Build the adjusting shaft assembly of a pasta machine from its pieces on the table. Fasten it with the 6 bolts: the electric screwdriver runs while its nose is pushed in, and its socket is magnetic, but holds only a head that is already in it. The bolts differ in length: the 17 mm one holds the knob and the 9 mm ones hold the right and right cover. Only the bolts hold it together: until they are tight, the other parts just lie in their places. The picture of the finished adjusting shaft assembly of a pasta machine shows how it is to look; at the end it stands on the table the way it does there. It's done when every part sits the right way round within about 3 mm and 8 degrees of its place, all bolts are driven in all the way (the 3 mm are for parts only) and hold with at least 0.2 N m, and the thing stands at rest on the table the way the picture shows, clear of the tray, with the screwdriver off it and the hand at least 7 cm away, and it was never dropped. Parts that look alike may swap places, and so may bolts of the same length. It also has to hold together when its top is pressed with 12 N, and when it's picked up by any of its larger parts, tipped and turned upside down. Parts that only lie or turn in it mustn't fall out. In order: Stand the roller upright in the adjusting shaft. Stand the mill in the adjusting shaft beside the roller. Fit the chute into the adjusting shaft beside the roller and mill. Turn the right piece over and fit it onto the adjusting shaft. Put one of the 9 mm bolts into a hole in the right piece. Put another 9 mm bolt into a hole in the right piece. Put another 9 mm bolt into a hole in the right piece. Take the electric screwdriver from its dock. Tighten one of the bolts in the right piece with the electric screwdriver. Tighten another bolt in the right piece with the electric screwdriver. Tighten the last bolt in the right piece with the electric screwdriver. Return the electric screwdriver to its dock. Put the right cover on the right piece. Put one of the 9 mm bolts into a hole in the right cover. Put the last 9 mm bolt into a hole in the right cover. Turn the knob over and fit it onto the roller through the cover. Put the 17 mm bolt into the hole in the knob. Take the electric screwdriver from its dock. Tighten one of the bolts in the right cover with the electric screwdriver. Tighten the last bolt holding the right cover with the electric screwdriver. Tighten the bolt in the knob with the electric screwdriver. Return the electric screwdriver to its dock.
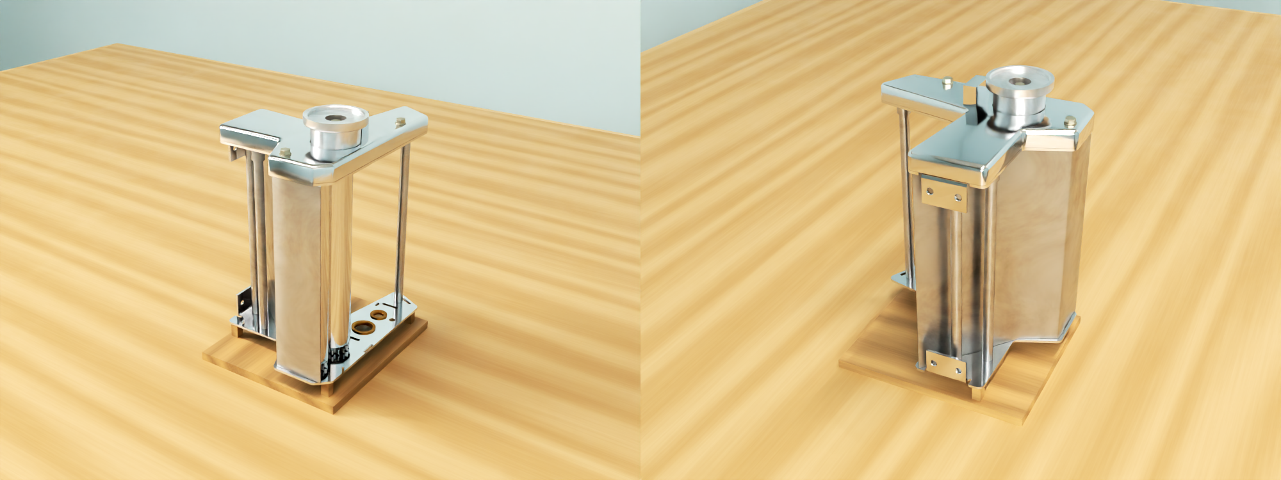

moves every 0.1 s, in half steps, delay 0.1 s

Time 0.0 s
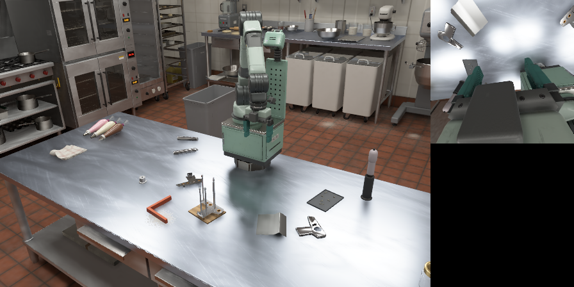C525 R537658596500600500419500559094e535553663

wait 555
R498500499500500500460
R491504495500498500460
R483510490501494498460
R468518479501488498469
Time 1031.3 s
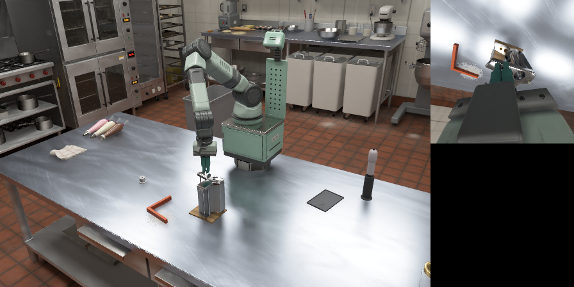C525 R483692591500600500599500489006e477580652

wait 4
R500502500
R500504500
R500508500
R500508500
R500508500
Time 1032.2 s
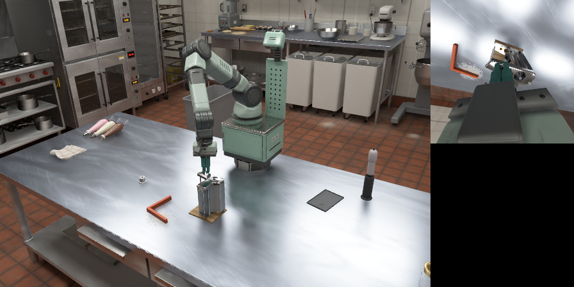C525 R482693591500600500599500489006e477580652

R500508500
R500500500
hold
hold
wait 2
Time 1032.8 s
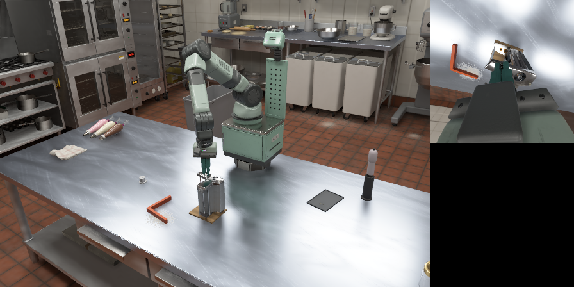C525 R483694591500600500599500489006e477580652

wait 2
R498500499
hold
R499502497
hold
R501502498
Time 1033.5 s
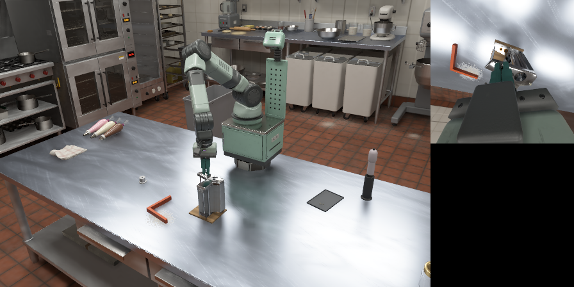C525 R482694591500600500599500489006e476581651

hold
R502504501
R502502501
hold
R499502502
hold
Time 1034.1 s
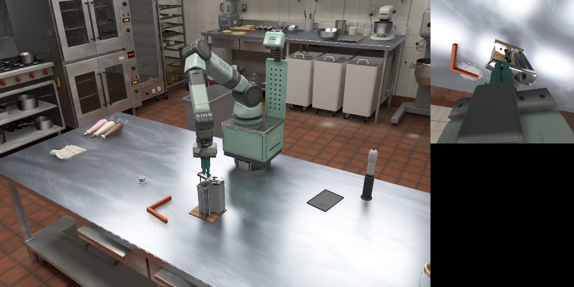C525 R482694591499600500599501489006e477580651

hold
R498502499
hold
hold
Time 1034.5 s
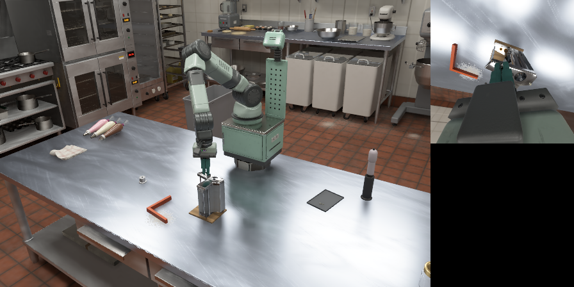C525 R482694591500600500599500489006e476581652

R500502500
hold
hold
hold
hold
hold
hold
R500504500
R500506500
R500500500
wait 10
R500500500500506500500
R500500500500516500500
R500500500500526500500
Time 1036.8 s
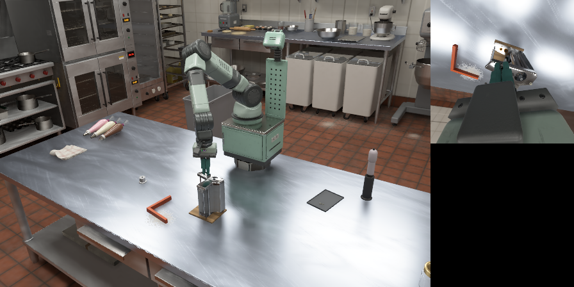C525 R482694591500600500599500485006e477581651

R500500500500534500500
R500500500500542500500
R500500500500552500500
R500500500500554500500
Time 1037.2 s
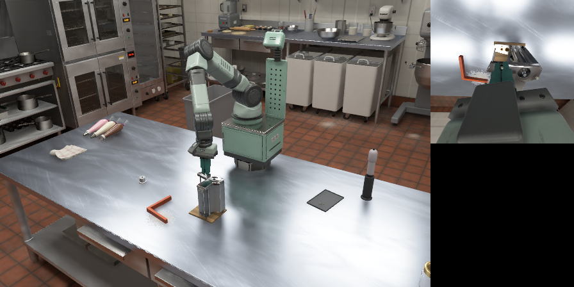C525 R482694591500600500591500458006e479579650

R500502500500552500500
R500502500500554500500
R500502500500554500500
R500502500500552500500
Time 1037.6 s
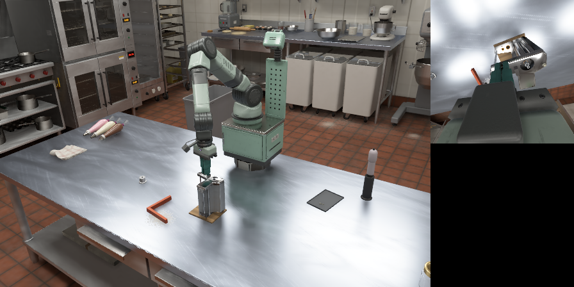C525 R482694591500600500566500425006e483577648

R500502500500554500500
R500502500500554500500
R500502500500554500500
R501500498500554500500
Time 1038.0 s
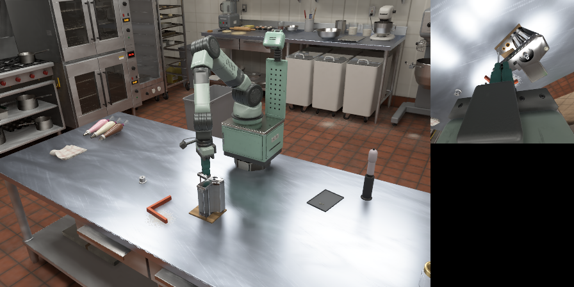C525 R482694591500600500531500405006e487575647

R501500498500552500500
R501502498500552500500
R501500498500552500500
R501500498500552500500
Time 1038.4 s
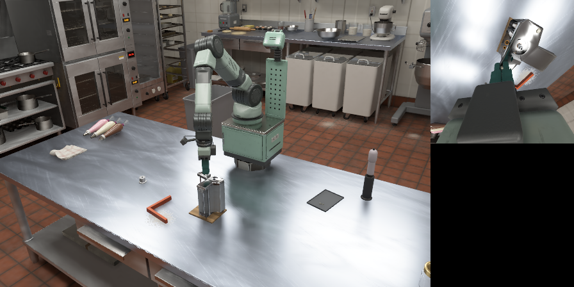C525 R482694591500600500490500400006e490574645

R501500498500552500500
R501500498500552500500
R501502498498554499500
R501502498498554499500
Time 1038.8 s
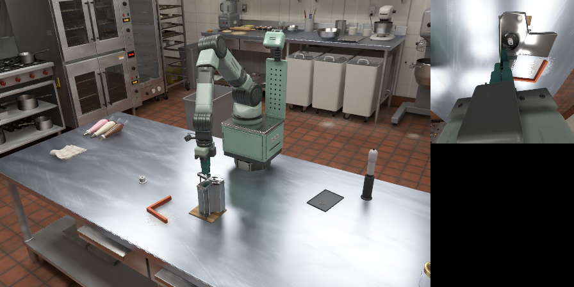C525 R482694591500600501452501412006e494573643

R501502498500554500500
R501502498500554500500
R501502498500554500500
R501502498500554500500
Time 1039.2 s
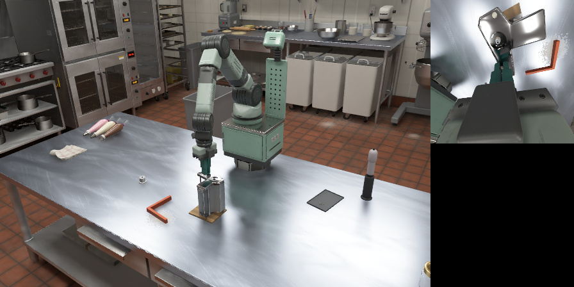C525 R482694591500600500421500439006e498572641

R501502498499552502500
R499502497497552501500
R499502497498552499500
R499502497500554500500
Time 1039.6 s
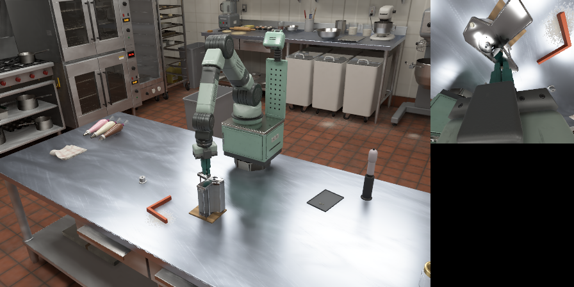C525 R482694591500600500403500476006e501572639

R499502497500552500500
R499502497497554501500
R499500497497554501500
R499500497500552500500
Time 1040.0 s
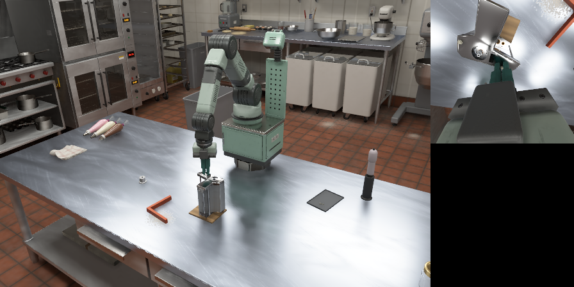C525 R482694591500600500401500516006e505572637

R498500499500552500500
R498502499499554502500
R498502499499554502500
R498502499499554502500
